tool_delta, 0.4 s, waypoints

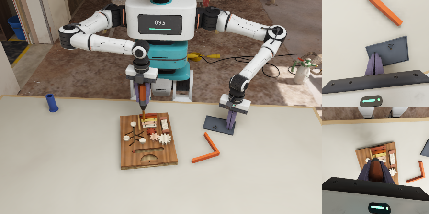R -80 811 979, -1 100 0, 97 1 -23, 33. L 336 960 959, 0 100 0, -90 0 43, 2. Base. Camera 975, 0 66 75, 100 0 0

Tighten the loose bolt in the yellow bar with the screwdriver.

R501500503500501500490 L500500501500500500503
